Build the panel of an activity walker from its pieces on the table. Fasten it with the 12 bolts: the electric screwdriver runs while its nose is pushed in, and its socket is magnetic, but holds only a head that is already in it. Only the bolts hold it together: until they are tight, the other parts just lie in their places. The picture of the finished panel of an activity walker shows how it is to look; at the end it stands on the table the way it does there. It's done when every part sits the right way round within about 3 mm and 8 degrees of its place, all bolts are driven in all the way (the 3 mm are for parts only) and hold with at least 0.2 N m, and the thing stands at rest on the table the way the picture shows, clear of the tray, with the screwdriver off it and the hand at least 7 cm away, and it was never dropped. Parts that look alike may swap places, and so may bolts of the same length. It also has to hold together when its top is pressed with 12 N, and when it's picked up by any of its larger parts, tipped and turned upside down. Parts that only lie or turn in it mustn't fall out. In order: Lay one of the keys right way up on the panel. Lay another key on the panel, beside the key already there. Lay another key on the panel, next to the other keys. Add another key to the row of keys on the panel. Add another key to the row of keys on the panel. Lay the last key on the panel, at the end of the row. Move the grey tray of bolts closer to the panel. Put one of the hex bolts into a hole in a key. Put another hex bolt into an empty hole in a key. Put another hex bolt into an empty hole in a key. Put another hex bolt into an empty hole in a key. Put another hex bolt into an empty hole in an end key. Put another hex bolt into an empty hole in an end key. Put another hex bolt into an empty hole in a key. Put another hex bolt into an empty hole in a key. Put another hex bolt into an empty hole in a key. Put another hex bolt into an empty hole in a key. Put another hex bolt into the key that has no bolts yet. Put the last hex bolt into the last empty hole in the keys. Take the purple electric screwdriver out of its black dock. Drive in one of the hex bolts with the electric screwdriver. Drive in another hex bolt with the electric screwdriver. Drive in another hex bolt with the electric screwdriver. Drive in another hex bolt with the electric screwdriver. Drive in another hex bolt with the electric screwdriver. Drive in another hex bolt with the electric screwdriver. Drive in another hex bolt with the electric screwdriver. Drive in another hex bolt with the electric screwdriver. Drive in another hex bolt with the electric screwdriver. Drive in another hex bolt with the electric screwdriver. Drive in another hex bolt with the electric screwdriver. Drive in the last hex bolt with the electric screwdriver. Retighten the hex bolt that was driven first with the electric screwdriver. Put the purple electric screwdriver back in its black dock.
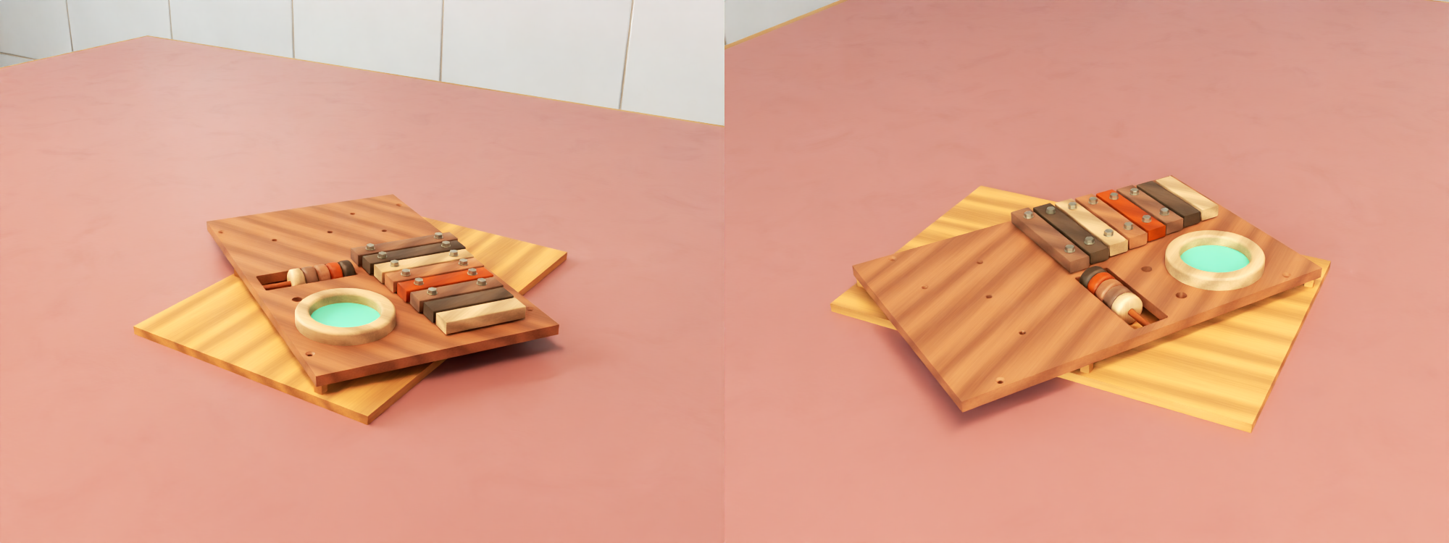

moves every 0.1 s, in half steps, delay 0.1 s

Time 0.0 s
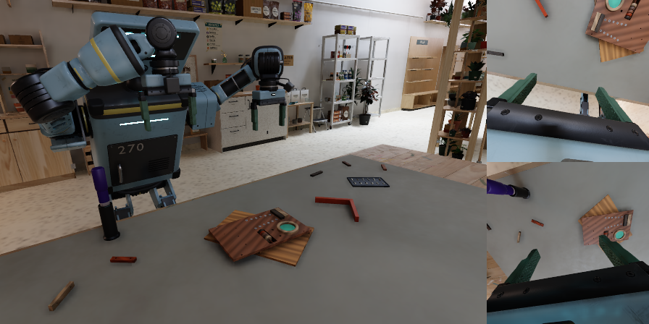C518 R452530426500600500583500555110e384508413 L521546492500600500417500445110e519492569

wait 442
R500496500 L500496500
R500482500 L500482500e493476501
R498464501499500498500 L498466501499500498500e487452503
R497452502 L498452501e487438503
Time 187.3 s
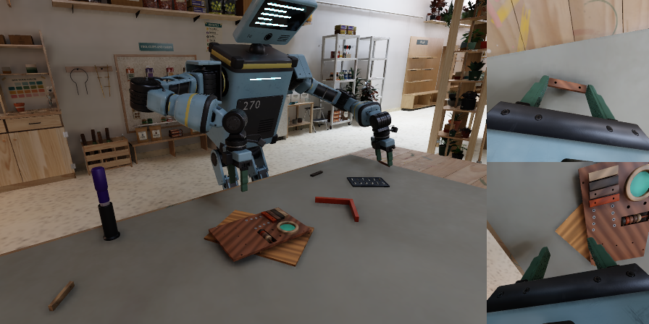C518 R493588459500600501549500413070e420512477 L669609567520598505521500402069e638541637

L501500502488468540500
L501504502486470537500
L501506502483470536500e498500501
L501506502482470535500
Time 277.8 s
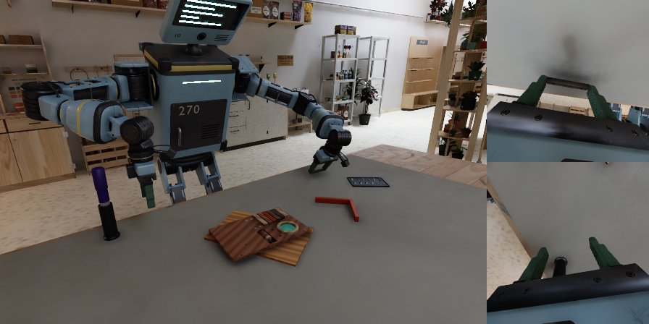C518 R425588436500600501549501413076e353513454 L583610552477585548409500458076e574537594

L501494502468540492500
L503492500468540495500
L502492499466540496500
L500494500466540499500
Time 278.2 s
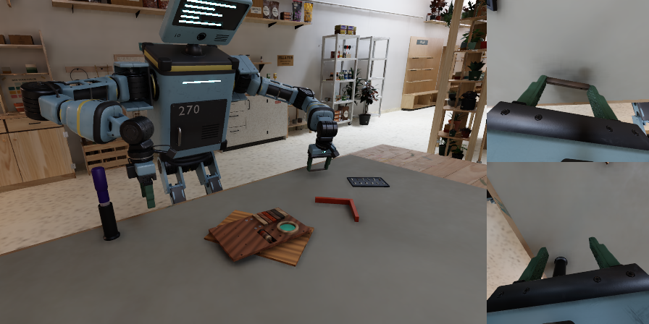C518 R425588436500600501549501413076e353513454 L583609552497596527400500492076e575530611

L501494502467540503500
L500494500467540506500
L500496500467538506500
L500500500469538509500
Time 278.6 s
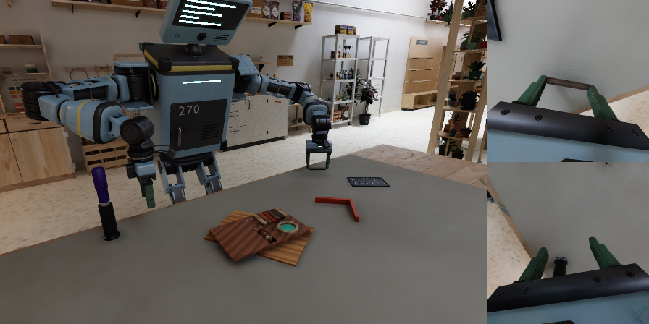C518 R425588436500600501549501413076e353513454 L583608552500600502403500523076e574524623

L500504500469540512500
L500506500470542516500
L501506502471540518500
L501506502472540520500
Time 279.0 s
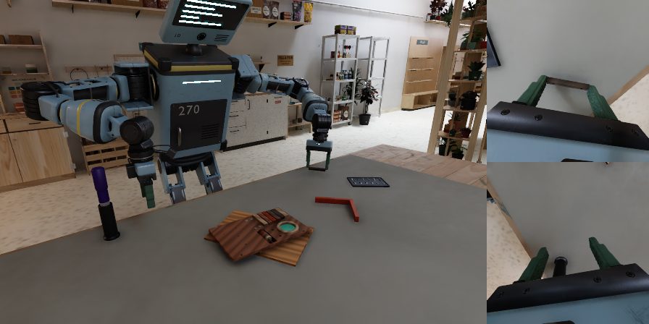C518 R425588436500600501549501413076e353513454 L583608552487597481414499551076e572520629

L500508500473540521500
L500508500476540521500
L500508500477542523500e506522475
L500508500479542525500
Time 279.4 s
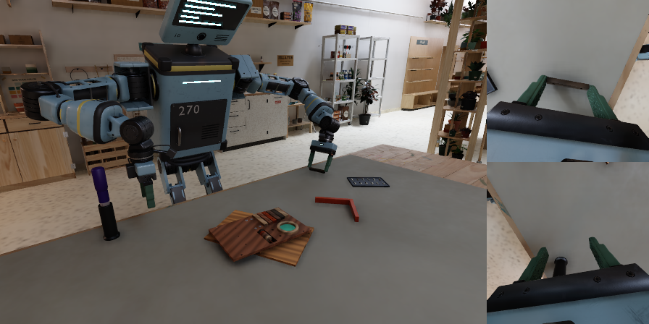C518 R425588436500600501549501413076e353513454 L583610552464588470434499575076e573523627

L502506499480540526500
L500508500484538528500
L500510500489534524500
L499510498492524516500
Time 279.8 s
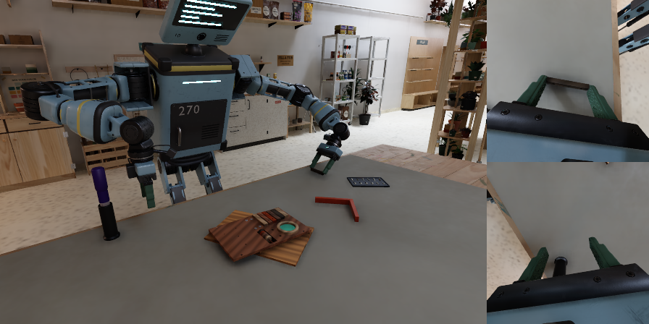C518 R425588436500600501549501413076e353513454 L584612552439574472458499591076e574533616

L497508500494516512500
L498506501498508507500
L500506500
hold
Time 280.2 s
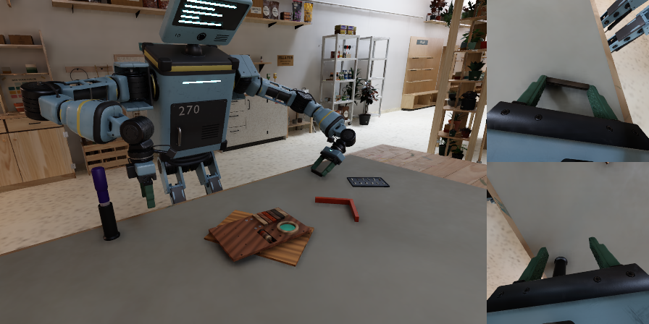C518 R425588436500600501549501413076e353513454 L583613552431568476468500595076e573537611

hold
hold
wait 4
L500502500500502500500
hold
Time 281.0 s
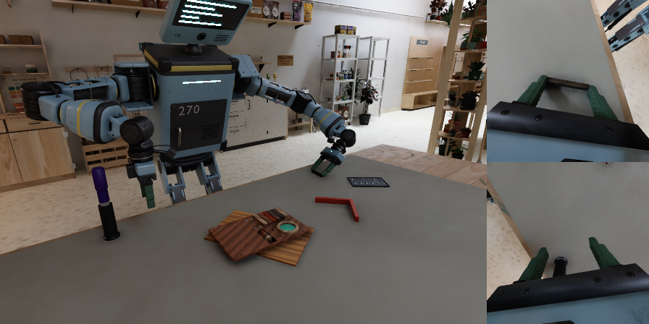C518 R425588436500600501549501413076e353513454 L583614552431568477468500595076e573537611

hold
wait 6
L500502500500500500519
hold
hold
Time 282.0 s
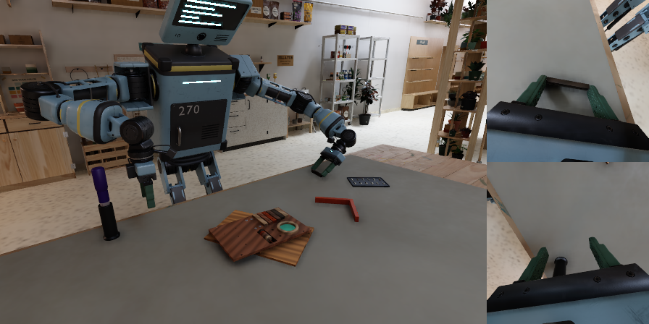C518 R425588436500600501549501413076e353513454 L583614552430568477469500595084e573537610

hold
hold
L500496500
L500492500502500499500
L500488500502500496500
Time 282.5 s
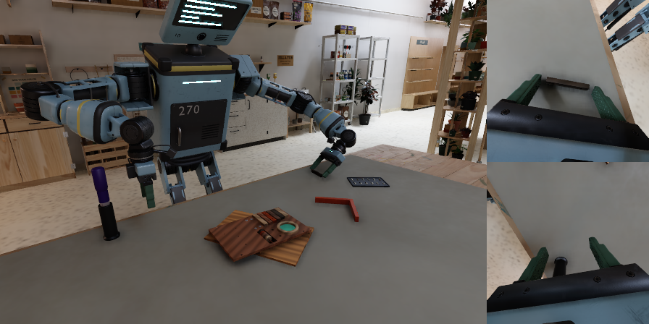C518 R425588436500600501549501413076e353513454 L583613552431568477469500595095e573537611

L500486500502500493500
L500484500505500483500
L500486500507500477500
L498488501511500469500
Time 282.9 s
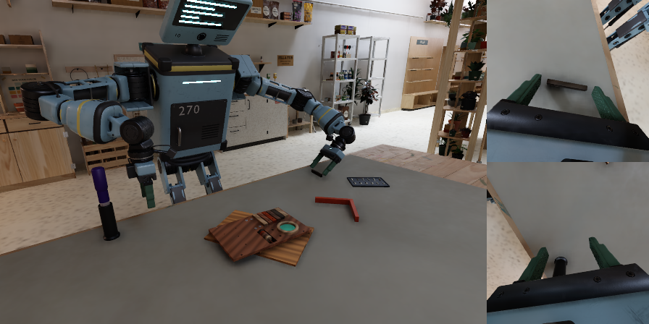C518 R425588436500600501549501413076e353513454 L583610552437575479469500595095e574532616

L497492500513500462500
L500496500514500456500
L500500500515500455500
L499500498514500453500
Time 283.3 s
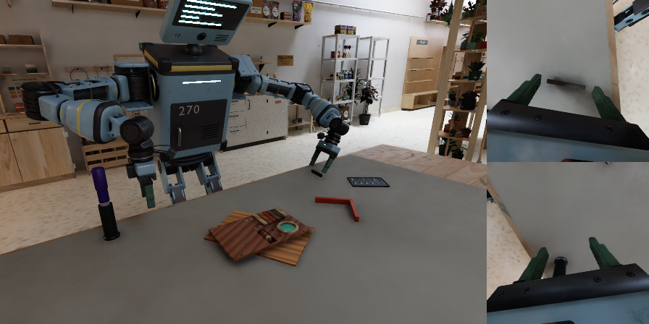C518 R425588436500600501549501413076e353513454 L583609552462592488469499595095e574525622

L497500500514500453500
L499500498516500452500
L500500500517500454500
L500500500516500452500e505508481
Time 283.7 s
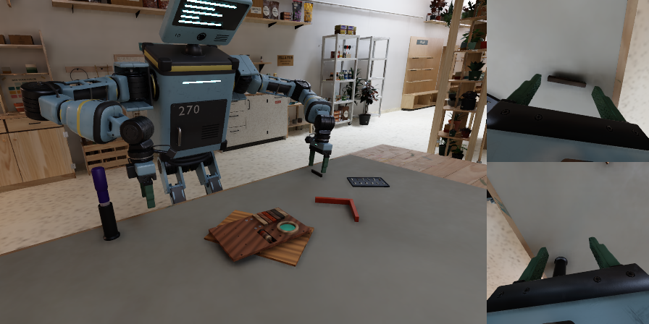C518 R425588436500600501549501413076e353513454 L583609552497600500469499595095e574524622

L500500500516500452500
L499500498514500453500
L499500498514500453500
L500502500516500452500
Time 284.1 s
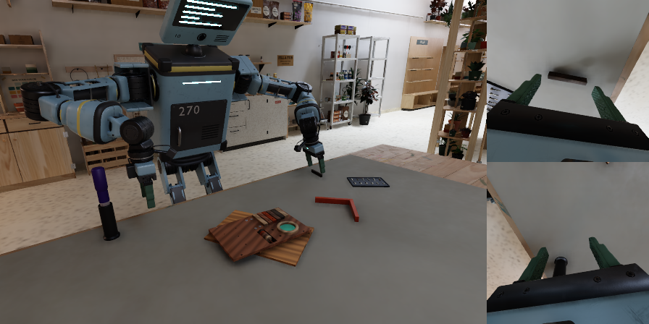C518 R425588436500600501549501413076e353513454 L582609552528596510469500595095e575527618

L502502499516500452500
L500502500514500456500
L498502501513500462500
L500502500511500469500
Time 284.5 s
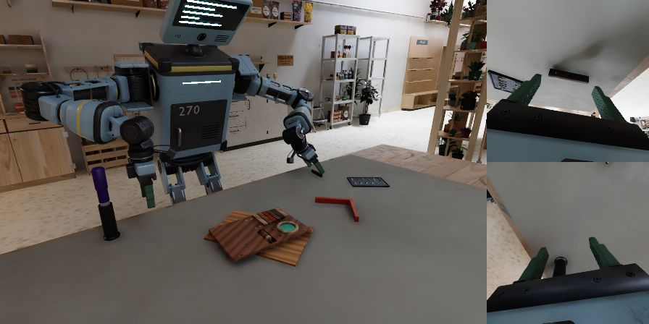C518 R425588436500600501549501413076e353513453 L582609552561576520469500595095e574538606

L499502498507500477500
L500502500504500486500
L501502502504500492500
hold
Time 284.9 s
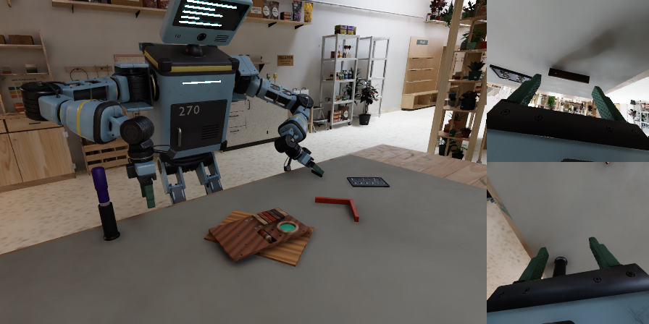C518 R425588436500600501549501413076e353513453 L582609552572565524469500595095e573541602

hold
hold
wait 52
L500500500500500500491
L500502500
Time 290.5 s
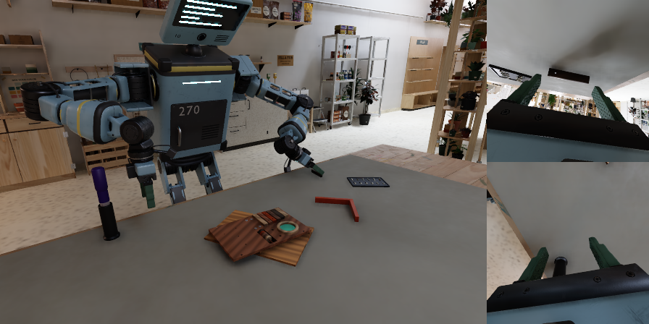C518 R425588436500600501549501413076e353513454 L582610552573564524469500595091e573542601

L500506500500498500500
L500510500500496500500
L500514500500496500500
L500514500500496500500
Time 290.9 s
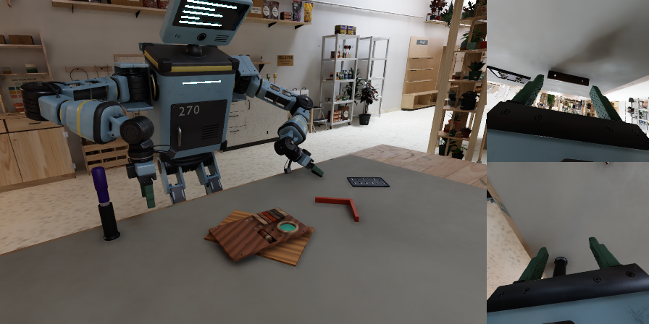C518 R425588436500600501549501413076e353513454 L582612552572564526466500594086e572543600

L499512498
L499508498
L500506500
hold
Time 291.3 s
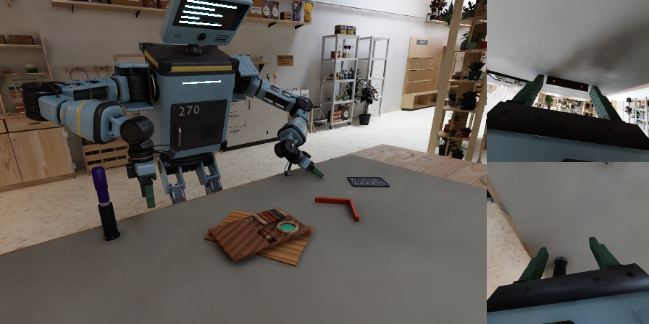C518 R425588436500600501549501413076e353513454 L582613552572564527466500594086e572544600

hold
L500500500500500500479
hold
hold
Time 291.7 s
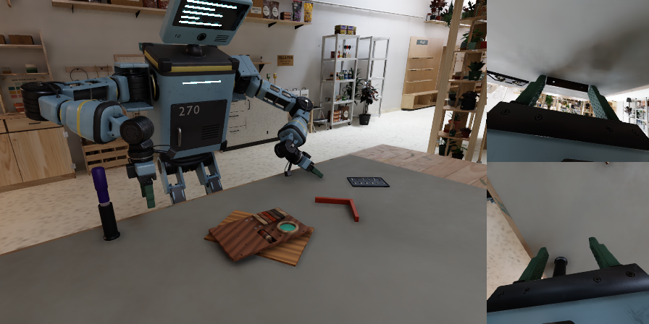C518 R425588436500600501549501413076e353513454 L582614552572564527465500594076e572544600

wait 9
L500496500
L500492500e503490498
L500482500
L500472500
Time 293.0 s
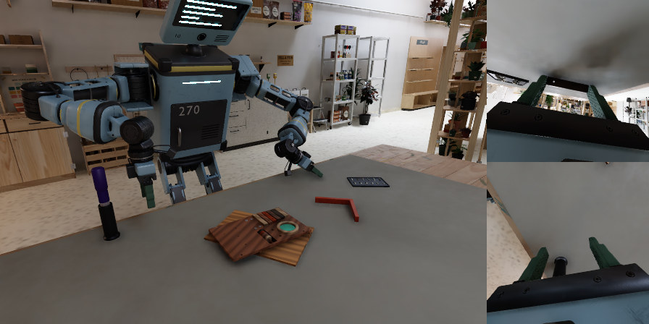C518 R425588436500600501549501413076e353513454 L582612552572564526466500594075e572542600

L500460500
L500450500
L500448500
L500452500
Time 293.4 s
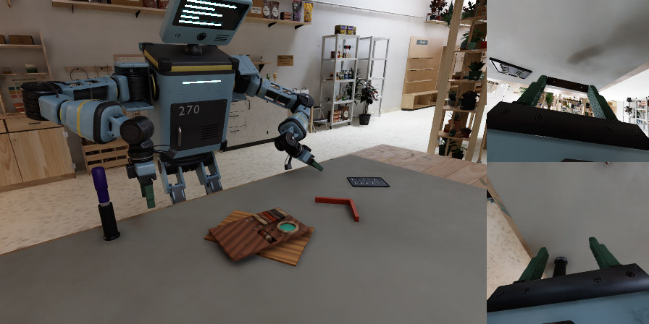C518 R425588436500600501549501413076e353513454 L582603552572564526466500594075e574538602

L503464500
L500480500
L500490500
hold
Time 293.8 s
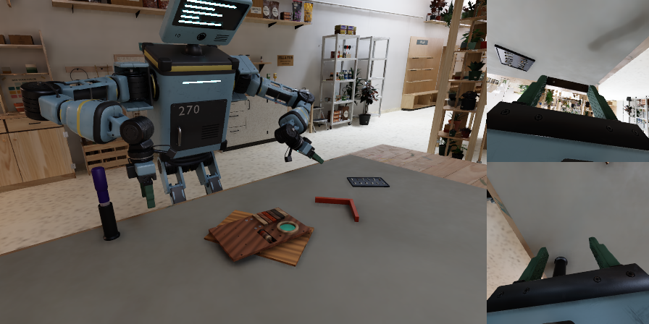C518 R425588436500600501549501413076e353513454 L582596552572564527466500594075e575536603

hold
hold
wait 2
B506500500
B518500500
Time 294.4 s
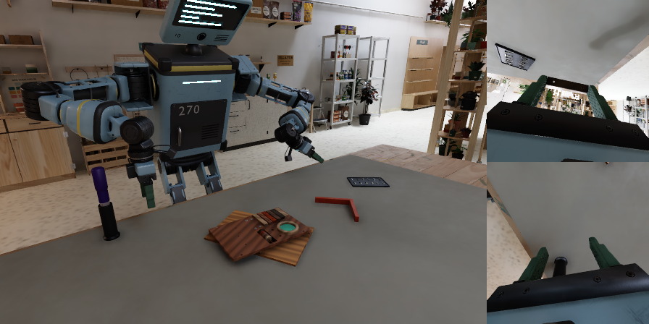C518 R425588436500600501549501413076e353513454 L582596552572564527465500594075e575536603

B532500500
B539500500
B536500501
B522500501
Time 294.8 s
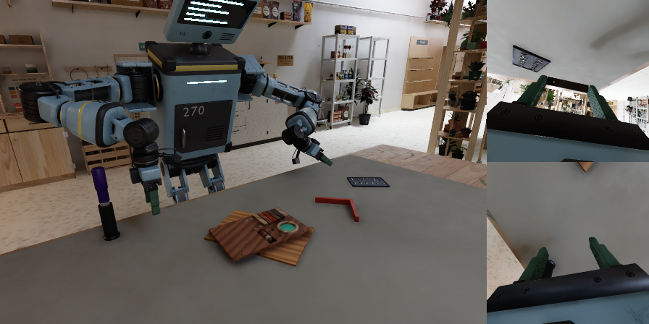C518 R435589422499600501549501413076e362513440 L591597538572564527465499594075e583536590

hold
hold
hold
hold
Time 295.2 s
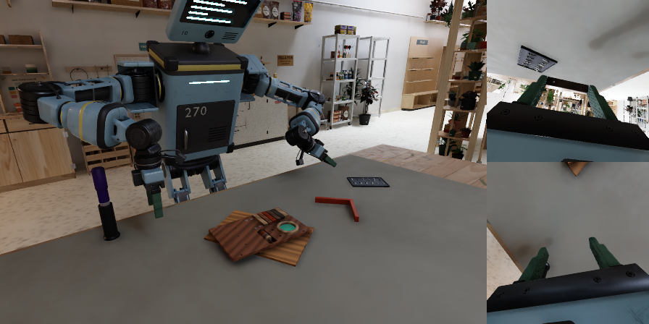C518 R435588422500600500549501413076e363513439 L592596538572564527465500594075e584536589

hold
hold
hold
hold
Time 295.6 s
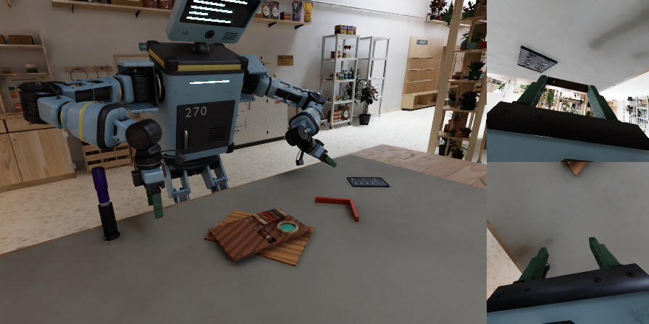C518 R435588422500600501549501413076e363513439 L592596537572564527465500594075e584536589

hold
hold
hold
hold
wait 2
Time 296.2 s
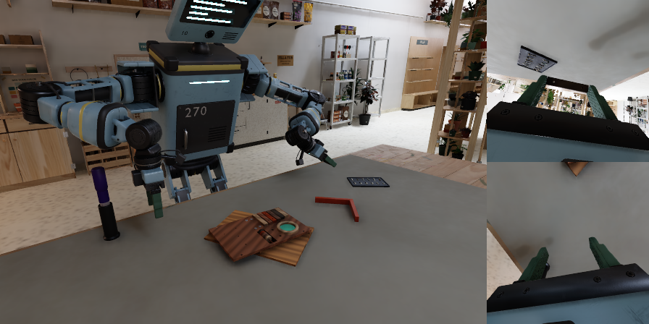C518 R435588422500600501549501413076e363513439 L592596537572564527465500594075e584536589

hold
L500496500
L500492500
L500486500
L496482495500500503500
L489480486498500507500
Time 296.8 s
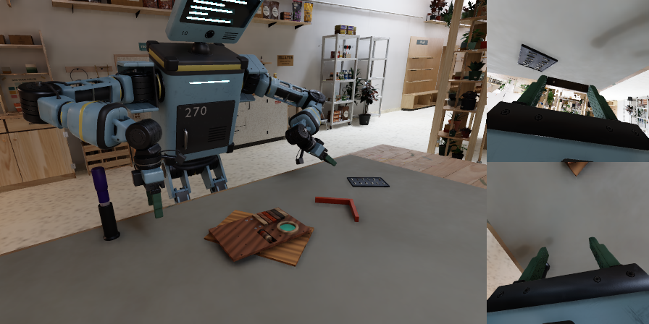C518 R435588422500600501549501413076e363513439 L592594537572564527465500594075e584535589

L477482475496498511500
L466484463494498515500
L455492449492498522500e499502460
L444500435490498529500e499498447
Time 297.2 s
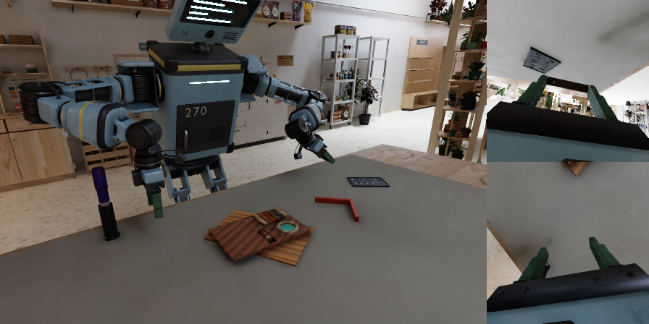C518 R435588422500600501549501413076e363513439 L586590531565572525465500594075e585535583

L436508426489496531500e502490438
L432510424488496533500e499488437
L433508425486496534500
L430508425486496534500
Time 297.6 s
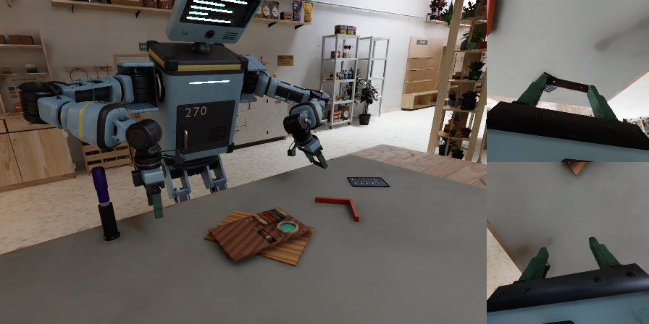C518 R435588422499600501549501413076e363513439 L574592517548585520462500593075e584534572

L432510427486498534500
L433508425485498532500
L435508424485496532500e482514458
L432508424485496532500
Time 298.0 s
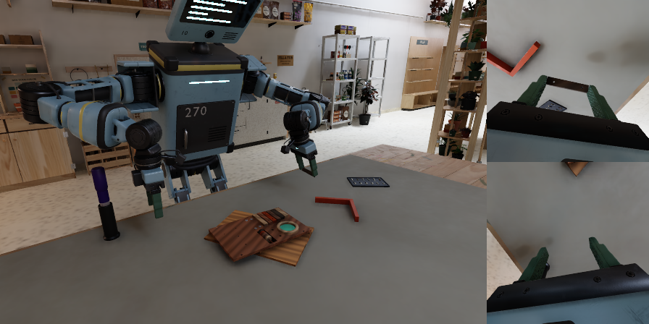C518 R435588422499600501549501413076e363513439 L557594498522597510460500592075e580538560

L431506422485496532500
L432508424485498532500
L432508424484498531500
L432508424484496531500
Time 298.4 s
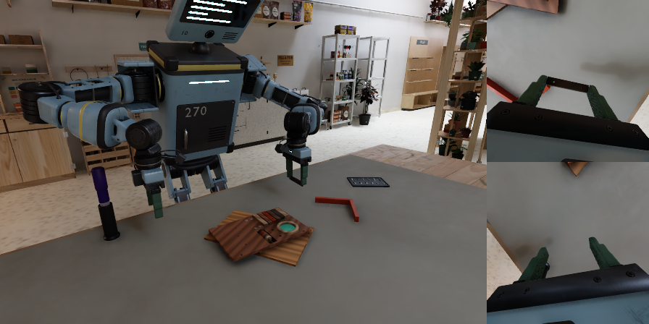C518 R435588422499600501549501413076e363513439 L542595480497600499457500591075e574543551

L433508425485496532500
L435510424482496532500
L432512424482496532500
L433514425484496531500
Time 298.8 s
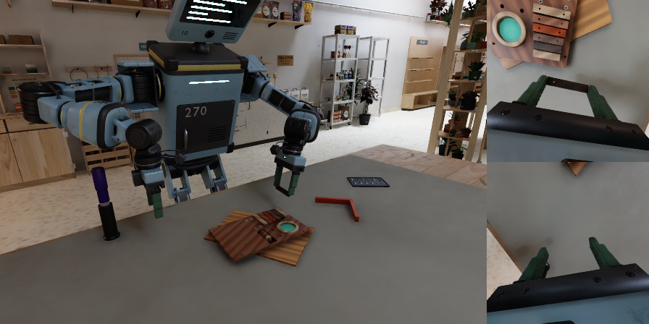C518 R435588422500600501549501413076e363513439 L529597466476596488455500589075e568548545

L433514425484496531500
L436514426482496529500
L444516435484498525500
L453518448486498521500
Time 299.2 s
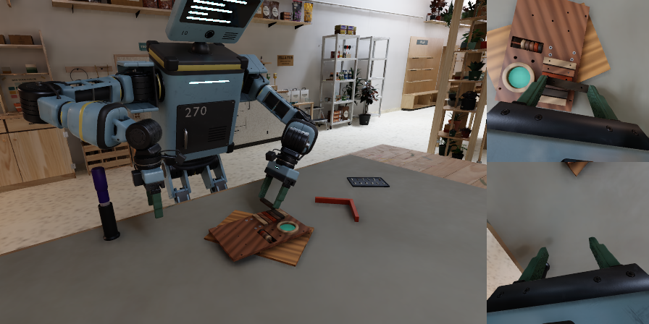C518 R435588422499600501549501413076e363513439 L515600449455586476453500588075e558554537

L466520460490498516500
L479518473493498511500
L489514486497498505500
L493510495
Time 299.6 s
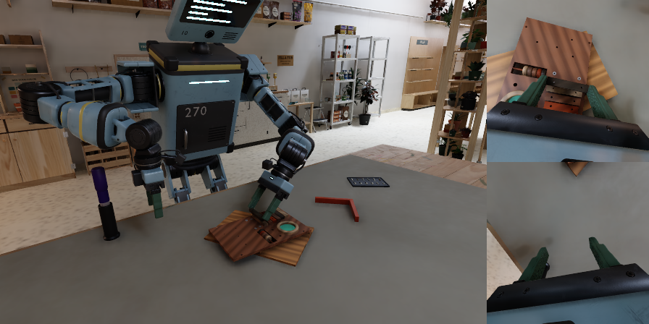C518 R435588422500600501549501413076e363513439 L507604439445577469451500587075e550558533

L499506498498500501500
hold
hold
hold
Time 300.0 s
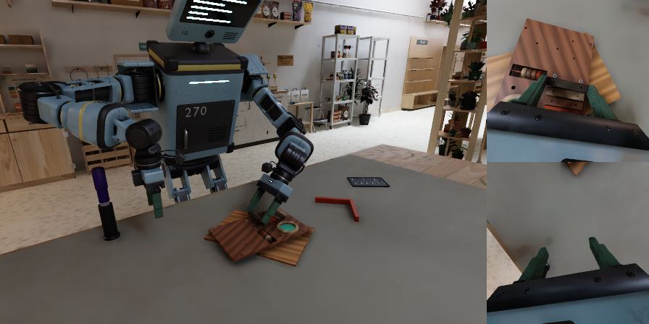C518 R435588422500600501549501413076e363513439 L506605439444576468451501587075e548559532

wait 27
L500502500
L500504500
L499504498500498500500
hold
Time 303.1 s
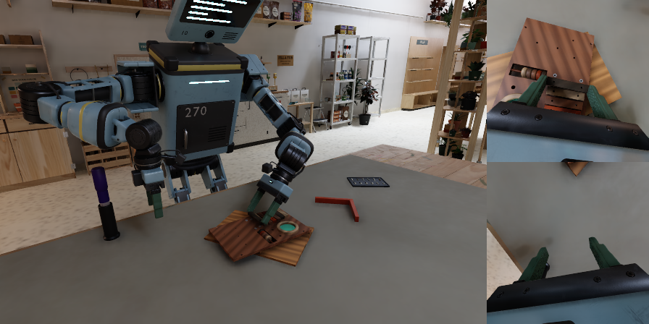C518 R435588422500600501549501413076e363513439 L506606439444576468451501587075e548559532

L498504501
L498506501
L500510500
L500512500
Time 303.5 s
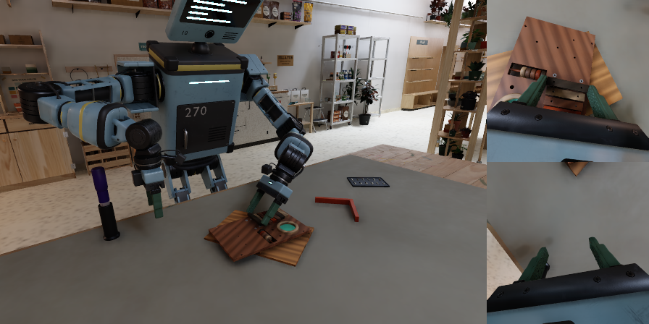C518 R435588422500600501549501413076e363513439 L506607439444576468451501587075e548559533

L500510500
L500508500
hold
L500504500
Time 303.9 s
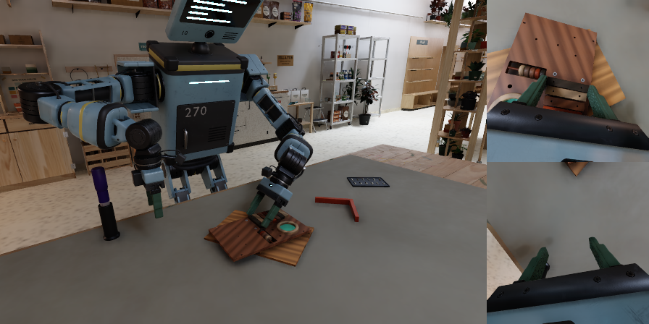C518 R435588422500600501549501413076e363513439 L506609439444576468450500587075e547560533

hold
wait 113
L500504500499500498514
L500504500499500498505
hold
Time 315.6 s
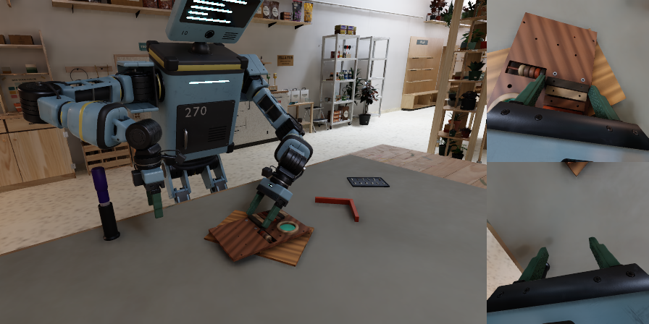C518 R435588422500600501549501413076e363513439 L506609439444576467450501587087e547560533

hold
hold
R498494504 L499498498
R495484509 L500496500
R491470515 L500488500500500500500
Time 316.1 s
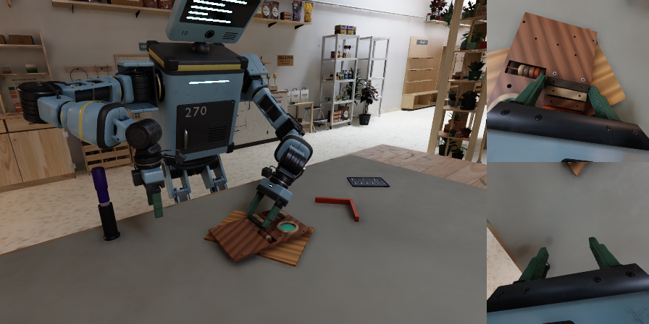C518 R435588422499600501549501413076e363513439 L506609439444576468451501587080e547560533

R489456521 L500482500
R486442531 L500472500
R483430536 L501464502
R480422539 L500460500
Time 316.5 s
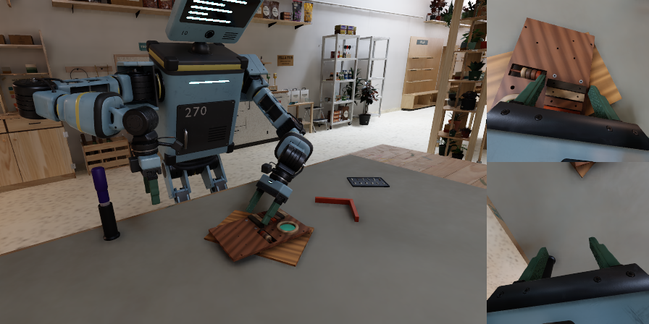C518 R432576428500600500549500413076e356509443 L506604439444576468451501587080e549558533

R478420540 L500466500
R480424539 L500476500
R481428538 L500484500
R483438534 L500492500
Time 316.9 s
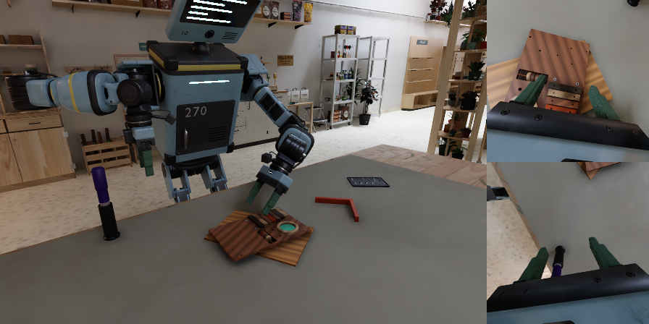C518 R428561435500600500549500413076e352506446 L506598439444577467450501587080e551557532

R487450526 L500496500
R491466517
R495478509500500500500
R497490505
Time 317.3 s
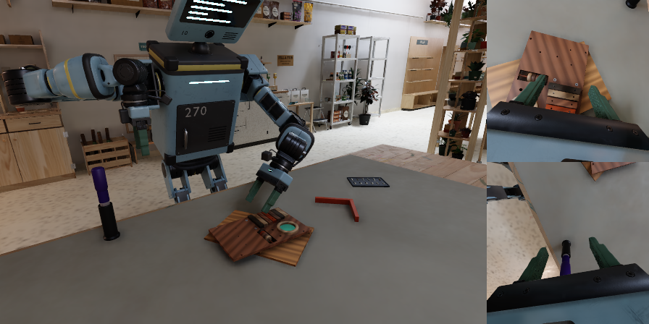C518 R425549441500600500549500413076e348503448 L506596439444576467450501587080e551556532

hold
hold
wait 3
B499499500
B498495500
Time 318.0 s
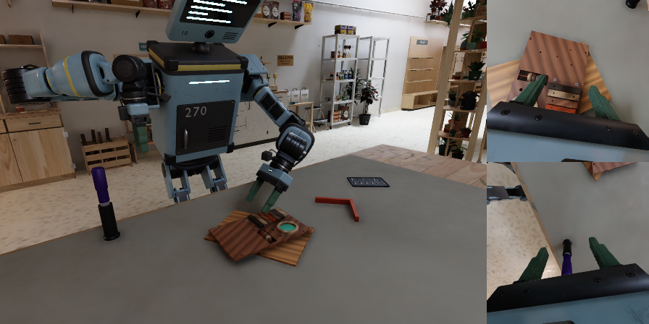C518 R424548442500600500549500413076e348503448 L506596439444576467450501587080e551556532

B496490500
B493483500
B490477500
B488473500
